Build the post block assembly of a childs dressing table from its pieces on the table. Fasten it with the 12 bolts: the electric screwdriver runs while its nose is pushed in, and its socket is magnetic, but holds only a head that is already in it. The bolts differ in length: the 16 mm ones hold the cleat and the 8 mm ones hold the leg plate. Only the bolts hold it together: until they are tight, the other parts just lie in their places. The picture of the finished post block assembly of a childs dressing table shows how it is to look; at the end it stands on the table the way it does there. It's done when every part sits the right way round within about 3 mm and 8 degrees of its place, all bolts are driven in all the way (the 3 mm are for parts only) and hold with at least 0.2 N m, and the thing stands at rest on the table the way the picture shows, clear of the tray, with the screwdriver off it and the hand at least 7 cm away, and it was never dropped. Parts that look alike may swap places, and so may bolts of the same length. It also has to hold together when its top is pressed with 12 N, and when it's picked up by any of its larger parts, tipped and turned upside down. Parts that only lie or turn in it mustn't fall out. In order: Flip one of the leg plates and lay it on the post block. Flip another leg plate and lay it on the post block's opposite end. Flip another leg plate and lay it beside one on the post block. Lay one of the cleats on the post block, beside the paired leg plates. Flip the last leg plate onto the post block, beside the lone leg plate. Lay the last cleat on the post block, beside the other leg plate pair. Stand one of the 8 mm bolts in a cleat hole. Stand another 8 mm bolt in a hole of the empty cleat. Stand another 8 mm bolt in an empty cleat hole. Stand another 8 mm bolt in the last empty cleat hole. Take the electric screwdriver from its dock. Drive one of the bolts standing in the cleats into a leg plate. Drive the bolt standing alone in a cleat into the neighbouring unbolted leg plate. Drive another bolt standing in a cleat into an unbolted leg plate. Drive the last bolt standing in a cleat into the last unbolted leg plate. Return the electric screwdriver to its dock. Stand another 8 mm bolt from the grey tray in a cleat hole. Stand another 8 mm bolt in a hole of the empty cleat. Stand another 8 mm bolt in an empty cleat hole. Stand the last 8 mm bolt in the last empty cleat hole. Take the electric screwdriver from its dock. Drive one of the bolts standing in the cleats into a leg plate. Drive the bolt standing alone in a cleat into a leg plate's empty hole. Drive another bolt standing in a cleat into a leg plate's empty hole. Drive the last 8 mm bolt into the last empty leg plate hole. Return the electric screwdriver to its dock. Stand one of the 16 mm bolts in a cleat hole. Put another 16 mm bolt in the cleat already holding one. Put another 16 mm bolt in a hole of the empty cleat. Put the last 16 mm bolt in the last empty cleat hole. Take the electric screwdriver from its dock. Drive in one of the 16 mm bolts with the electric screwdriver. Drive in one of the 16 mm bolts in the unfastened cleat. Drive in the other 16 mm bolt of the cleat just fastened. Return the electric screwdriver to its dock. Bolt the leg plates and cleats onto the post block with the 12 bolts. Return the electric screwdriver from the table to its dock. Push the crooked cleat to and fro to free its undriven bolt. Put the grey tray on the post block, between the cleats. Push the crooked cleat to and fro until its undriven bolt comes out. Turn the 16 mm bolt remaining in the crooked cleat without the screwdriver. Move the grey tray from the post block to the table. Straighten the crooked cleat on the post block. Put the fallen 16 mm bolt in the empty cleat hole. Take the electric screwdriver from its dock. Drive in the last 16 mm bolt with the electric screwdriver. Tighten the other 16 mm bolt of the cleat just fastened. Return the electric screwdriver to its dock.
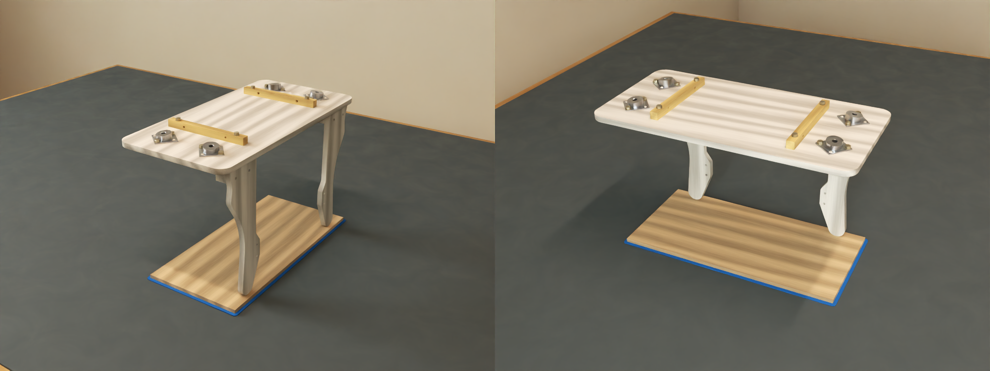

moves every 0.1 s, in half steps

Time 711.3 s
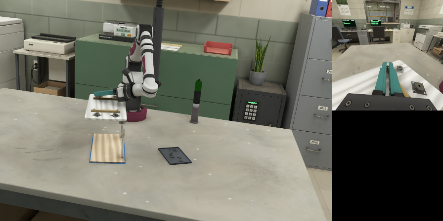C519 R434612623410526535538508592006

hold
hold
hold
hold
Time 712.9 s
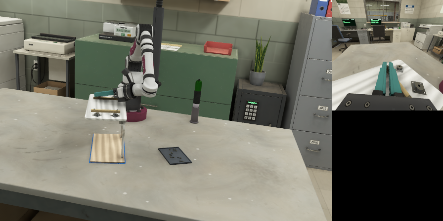C519 R434613624410527534538508592006

hold
R500498497
R502498499
R501500502
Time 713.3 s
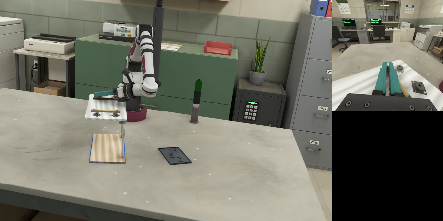C519 R434613623410527534538508592006

hold
R501502502
hold
hold
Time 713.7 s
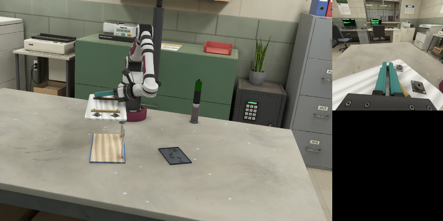C519 R434613623410527534537508592006

hold
hold
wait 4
R500500500500500500515
R500500500500500500507
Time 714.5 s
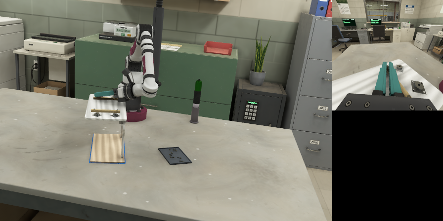C519 R434613623410527534537508592008

hold
hold
hold
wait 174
R500496500
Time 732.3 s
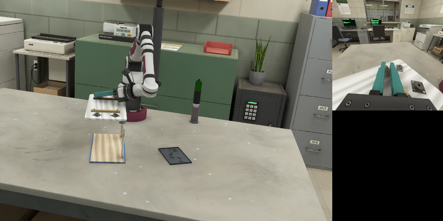C519 R434613623410527534537508592013

R502490499
R506480495
R511472494498500501500
R521470492494500502500
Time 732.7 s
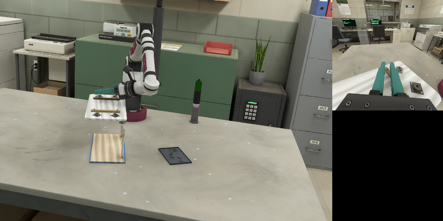C519 R435609623410527534538508592013

R534472489488498501500
R549480486480498503500
R560490483474496505500
R567498483468496504500
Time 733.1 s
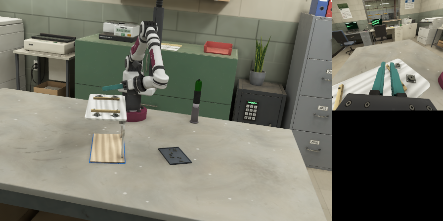C519 R445605620409530528535522591013

R568502484464496502500
R570504488463496500500
R574502490463496500500
R577502490463496497500
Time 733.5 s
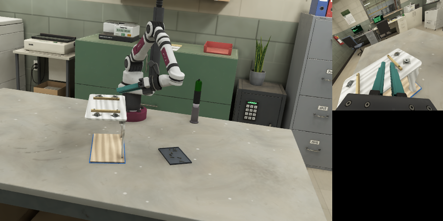C519 R458605618408535518532542585013

R580502493462496496500
R579500496464496495500
R580496498464496492500
R581496502464496489500
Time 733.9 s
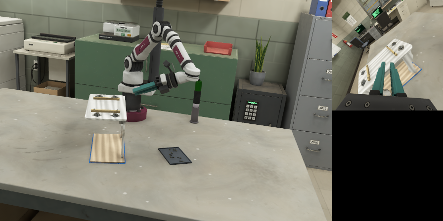C519 R477605617409541503532564570013

R582496504464496489500
R583494508466496488500
R584492512466496485540
R585490517465498483540
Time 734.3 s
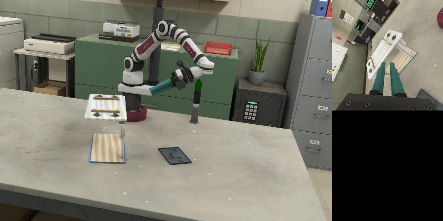C519 R494603619413548489536577553013

R587490520467498482540
R588490524468498481540
R589490526469498478528
R591490532469498475500
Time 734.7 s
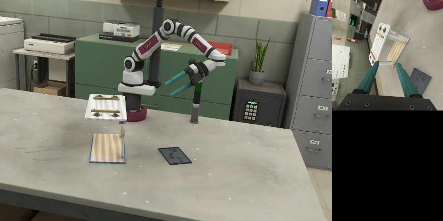C519 R513601624421556475546582535057

R593490538471500474500
R592490544473500473500
R592492546474500472500
R590490550477500469500
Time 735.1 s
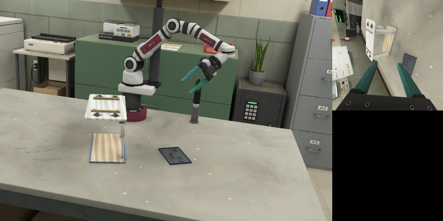C519 R529599632431562464559578521058

R589488556480500470500
R586488563480502470500
R584490567481504467500
R581490572483504468500
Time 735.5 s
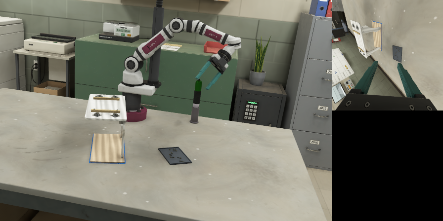C519 R550596646447570453577564508058

R579492576486504468500
R575496581488506467500
R567498587489506466500
R560498590491508467500
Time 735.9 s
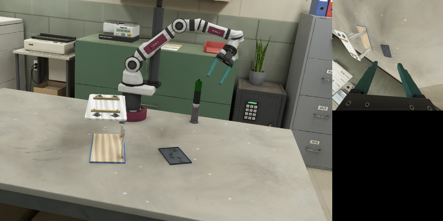C519 R565595663462576447590544500058

R556500593493510468500
R549508596496512471500
R539514596497514472500
R527522597497516475500
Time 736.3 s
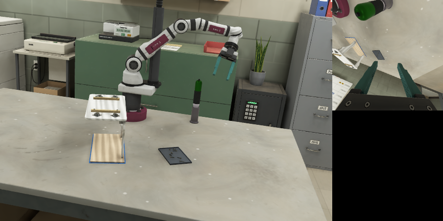C519 R575596683474580446596524490058

R517530597496520478500
R505544594497524482500
R493556588495526486500
R479566575493530490500
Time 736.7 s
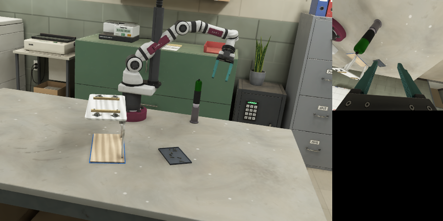C519 R576604702477581447596511474058

R468576564489532496500
R463582550489534498500
R463582537487534502500
R460578527487532502500
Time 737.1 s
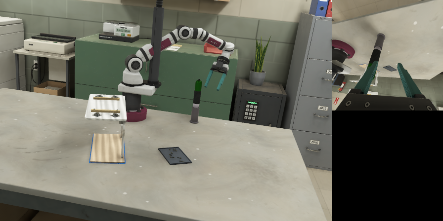C519 R569621713465577446587505452058

R456574518486528501500
R458560507487522500500
R464544495490518500500
R473526490496512501500
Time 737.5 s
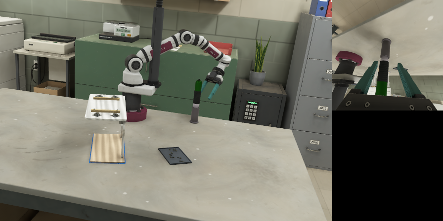C519 R560634715456571445578500437058

R482512489
hold
R498500497500500500500
hold
hold
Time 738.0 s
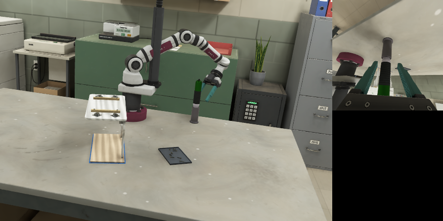C519 R558635713455571446576500435058

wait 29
R500500500500500500494
R496502498
R492502493500500500488
R485504486
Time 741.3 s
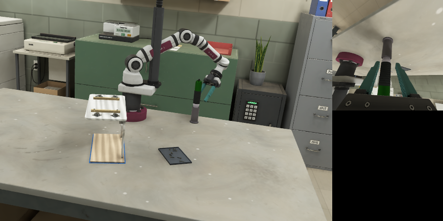C519 R557636712455571446576499436046

R477508479
R472510476
R470508473
R472506476
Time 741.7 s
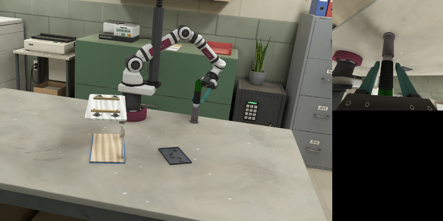C519 R552637707455571446577500436046

R477504479
R485502486
R494500492
R498500497
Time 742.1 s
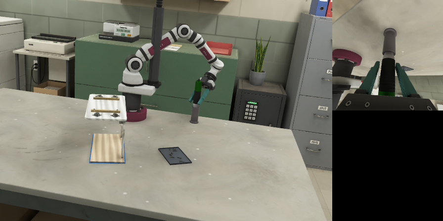C519 R548638704455571446577500436046

R499500498
R499500498500500500460
R500500500500500500460
R500500500500500500460
R500500500500500500490
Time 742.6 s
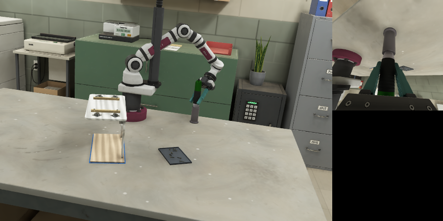C519 R548638704455571446577499436035

R500500500500500500490
R500500500500500500490
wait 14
R500498500
R500494503
R500484503
R501466502
R503446500
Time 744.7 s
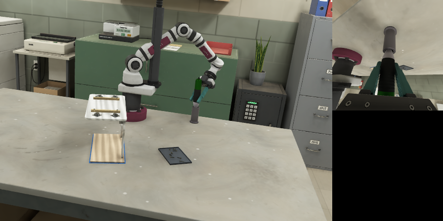C519 R548635704455571446577499436035

R503430500
R501422494
R502422483498502501500
R506430468500504500500
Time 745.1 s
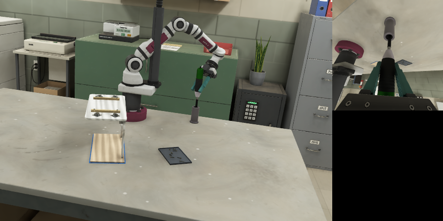C519 R549619702455571446576499435035

R511442447502506499500
R514456428503508498500
R514470412504508495500
R509478401502508493500
